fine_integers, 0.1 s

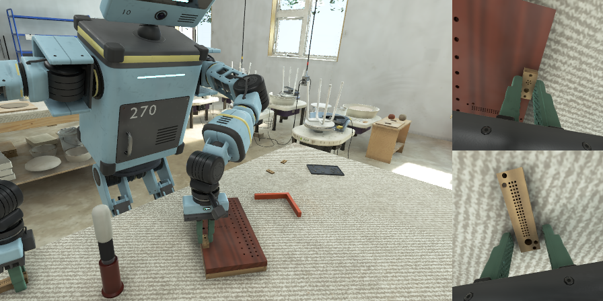R 237 -470 772, 0 0 -100, -98 18 0, 40. L 458 -92 813, 0 1 -100, -55 -84 0, 16. Base. Camera 909 -492 1303, -64 67 -37, 71 70 4
23737,-47021,77212,-20136,24081,-49,3992,45803,-9161,81293,-30053,8990,92,1615,0,0,0

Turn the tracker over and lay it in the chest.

23659,-47080,77015,-20132,24078,-62,0,45856,-9241,81171,-30068,8995,79,0,-1,-2,0
